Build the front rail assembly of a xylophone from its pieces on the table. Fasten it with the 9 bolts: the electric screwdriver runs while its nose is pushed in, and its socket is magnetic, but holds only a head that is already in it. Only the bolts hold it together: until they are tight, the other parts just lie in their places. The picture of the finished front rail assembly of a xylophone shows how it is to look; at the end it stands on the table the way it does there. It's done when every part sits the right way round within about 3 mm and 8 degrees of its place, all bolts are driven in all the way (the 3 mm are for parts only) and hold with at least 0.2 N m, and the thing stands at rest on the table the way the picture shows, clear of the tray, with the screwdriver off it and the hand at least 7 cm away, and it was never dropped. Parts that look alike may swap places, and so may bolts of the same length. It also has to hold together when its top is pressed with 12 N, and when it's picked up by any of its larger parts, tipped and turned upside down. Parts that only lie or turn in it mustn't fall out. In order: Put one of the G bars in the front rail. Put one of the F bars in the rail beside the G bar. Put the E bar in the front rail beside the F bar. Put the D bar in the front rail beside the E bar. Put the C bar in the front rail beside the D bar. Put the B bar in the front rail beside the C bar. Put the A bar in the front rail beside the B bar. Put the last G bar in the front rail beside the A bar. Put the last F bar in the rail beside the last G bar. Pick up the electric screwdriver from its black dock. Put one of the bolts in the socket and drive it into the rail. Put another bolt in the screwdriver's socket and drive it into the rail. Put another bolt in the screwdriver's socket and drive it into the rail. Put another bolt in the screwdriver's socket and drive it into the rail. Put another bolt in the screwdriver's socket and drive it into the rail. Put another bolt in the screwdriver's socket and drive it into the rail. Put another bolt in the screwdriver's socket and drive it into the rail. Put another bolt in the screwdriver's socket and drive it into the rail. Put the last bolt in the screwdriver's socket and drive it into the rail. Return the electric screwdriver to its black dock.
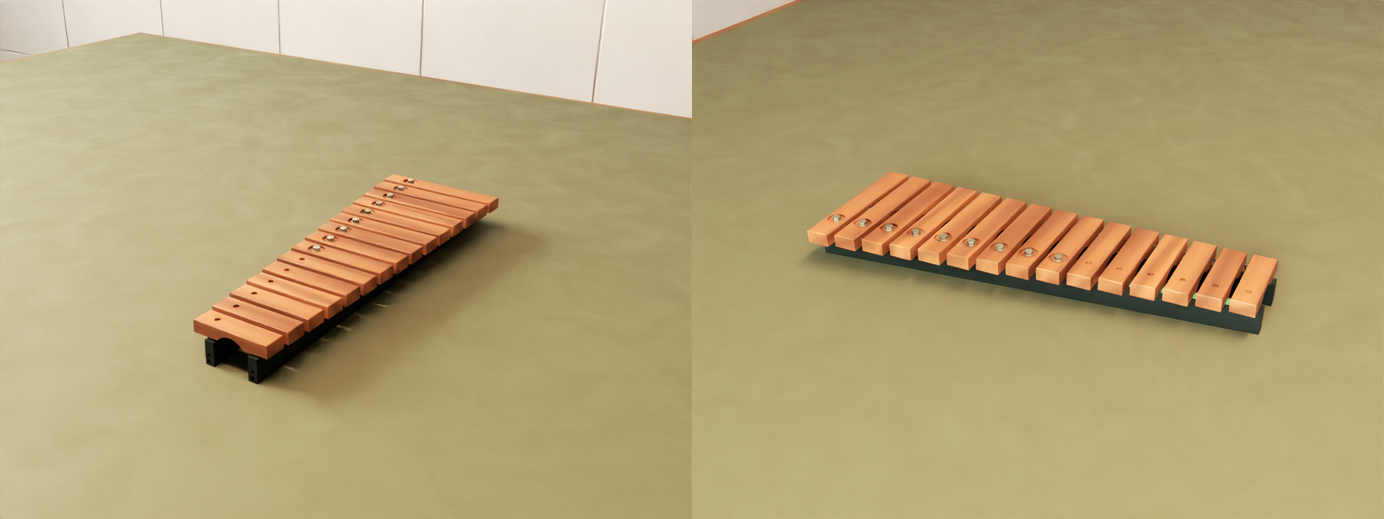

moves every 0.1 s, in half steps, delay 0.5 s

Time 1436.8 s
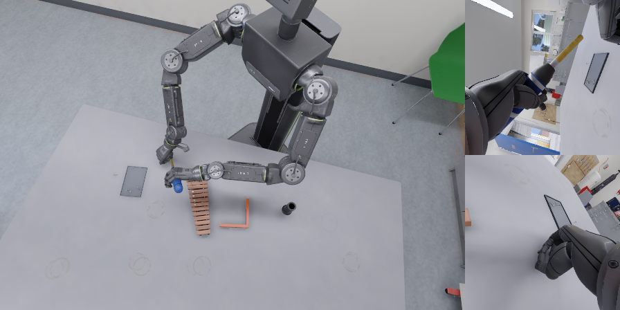C567 R434783358500600501422501437000t515534589i516546591m505537557r492534551l482533546e452694434 L450741316437560451577552464000t514452601i518441604m504466603r490451602l477453590e570717326

Rr500500499
hold
hold
hold
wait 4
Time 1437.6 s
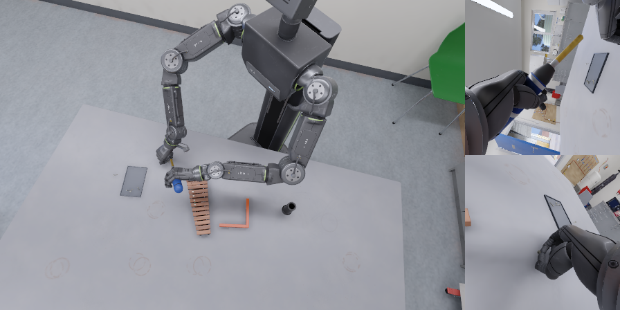C567 R434783358500600501422501437000t515534590i516545591m505537555r492535549l482534545e452694434 L450741316437560451577552464000t514452601i518441604m504466603r490451602l477453590e570717326

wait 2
R501500504495500497500
R501498504490500492500
R501496504482500486500e493500520
R499494504479500483500
R500492506477500481500
R500490506477500481500
R500486506474500480500t500503499 L504496501
R499480504472500478500 L506496499
R501474506467502477500
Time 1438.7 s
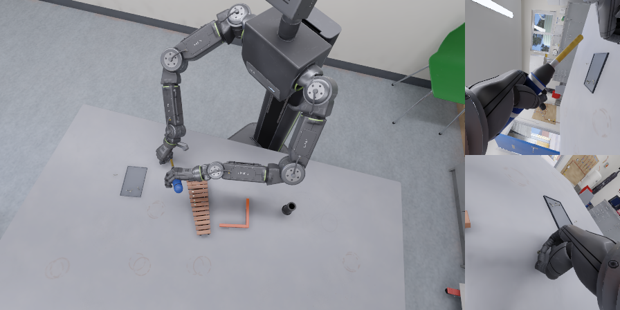C567 R434783358504600496422501437000t515534590i516545591m505537555r492535549l482534545e451694437 L450741316437560451577552464000t514452601i518441604m504466603r490451602l477453590e570717326

R502470508465506476500i501497498 L504498499
R505466511463512478500
R510464514464518482500
R514462515466524488500
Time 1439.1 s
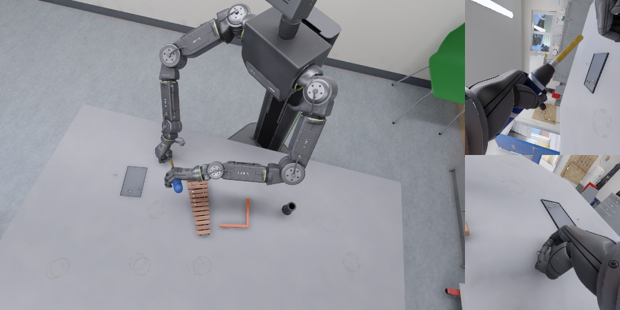C567 R434782359516597482422501437000t515534590i516545591m505537555r492535549l482534545e450695443 L450741316437560451577552464000t514452601i518441604m504466603r490451602l477453590e570717326

R515462517467528492500
R515462517467530492500
R515464519469532493500
R515466517472530495500e549552547
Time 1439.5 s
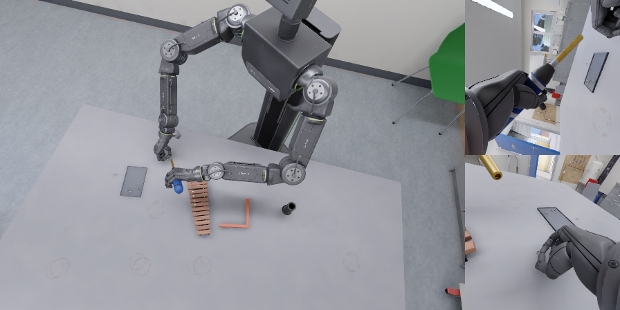C567 R435777359528589463420500439000t515534590i516545591m505537555r492535549l482534545e450698452 L450741316437560451577552464000t514452601i518441604m504466603r490451602l477453590e570717326

R514472515474526496500
R511480510481520497500
Rt501502499
hold
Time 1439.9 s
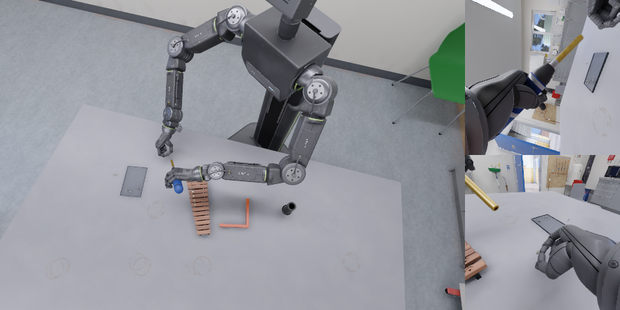C567 R437770361526578443412495453000t515534590i516545591m505537555r492535549l482534545e455707465 L450741316437560451577552464000t514452601i518441604m504466603r490451602l477453590e570717326

hold
hold
hold
hold
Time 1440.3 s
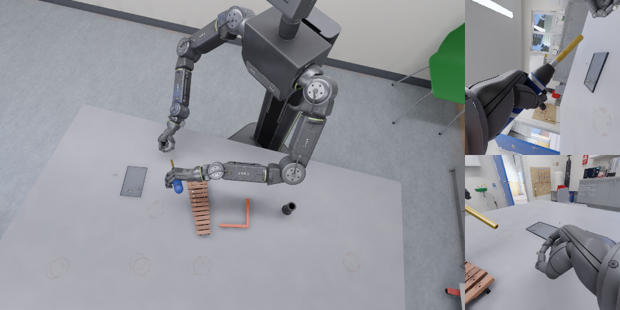C567 R439765363518568429406492468000t515534590i516545591m505537555r492535549l482534545e463715473 L450741316437560451577552464000t514452601i518441604m504466603r490451602l477453590e570717326

hold
hold
hold
hold
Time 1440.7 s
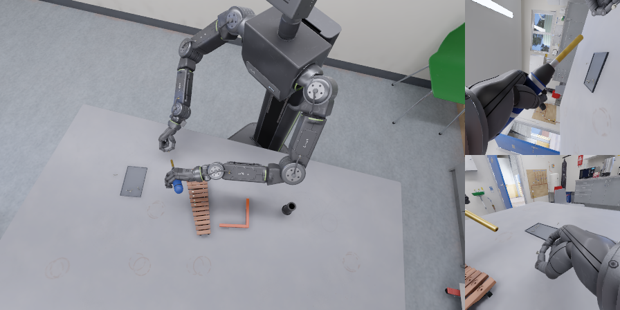C567 R439765363517566427405492470000t515534590i516545591m505537555r492535549l482534545e464716473 L450741316437560451577552464000t514452601i518441604m504466603r490451602l477453590e570717326

Lm501503499
hold
Lm501504498
hold
Lm501505497
Lm501504498
hold
Lt499488494m500503499
Lm501504498
hold
Lm500502499
Lm501504498
hold
Ri500496498 Lm500504498
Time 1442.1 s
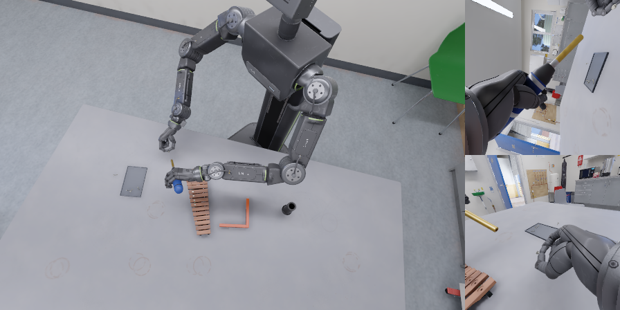C567 R439765363517566427405492470000t515534590i516545591m505537555r492535549l482534545e464716473 L450741316437560451577552464000t514452601i518441604m504466603r490451602l477453590e570717326

Lm501506496
hold
Ri501497498 Lm500504498
Lm500502499
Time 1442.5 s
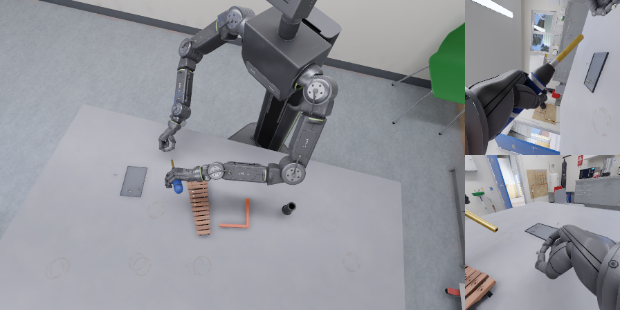C567 R439765363517566427405492470000t515534590i516545591m505537555r492535549l482534545e464716473 L450741316437560451577552464000t514452601i518441604m504465604r490451602l477453590e570717326

hold
Lm500502499
hold
hold
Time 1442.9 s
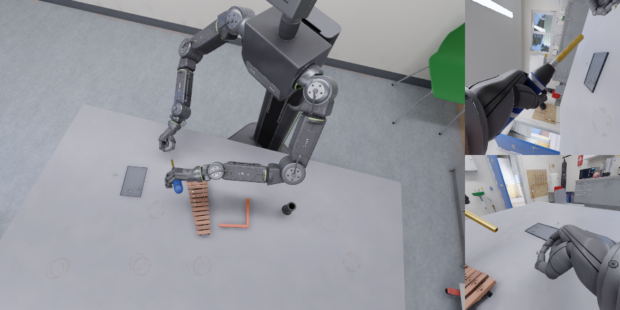C567 R439765363517566427405492470000t515534590i516544591m505537555r492535549l482534545e464716473 L450741316437560451577552464000t514452601i518441604m504466603r490451602l477453590e570717326

Lt496488493
Lm499502499
hold
Lt496488494m499503499l501500500
Lt497489495m500504498
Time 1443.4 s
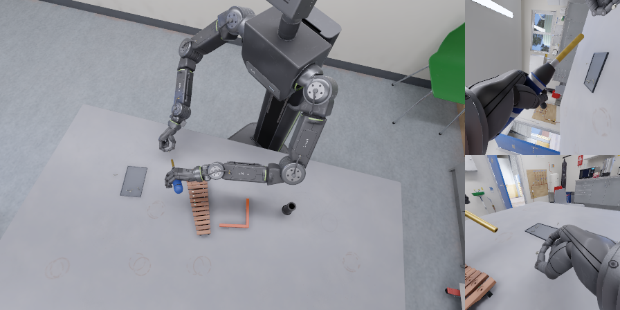C567 R439765363517566427405492470000t515534590i516544591m505537555r492535549l482534545e464716473 L450741316437560451577552464000t516453601i518441604m505465604r490451602l477453590e570717326

Lm500505498
Lm501506496l500501500
Lt500487494
Lm501505497
Lt500487493
